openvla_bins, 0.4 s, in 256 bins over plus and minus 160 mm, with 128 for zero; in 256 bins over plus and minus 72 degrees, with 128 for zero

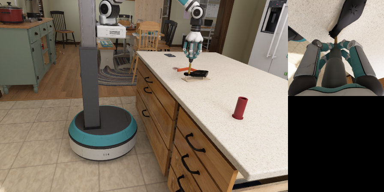R 301 -253 1213, -6 91 40, 18 40 -90, 23, tips 0 -24 146, 21 -10 146, 14 12 146, -6 15 145, -19 -1 146. Base. Camera 1184, 6 -91 -41

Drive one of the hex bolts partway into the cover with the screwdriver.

128 128 128 128 128 128 13 128 128 128 128 128 128 128 128 128 128 128 128 128 128 128 128 128 128
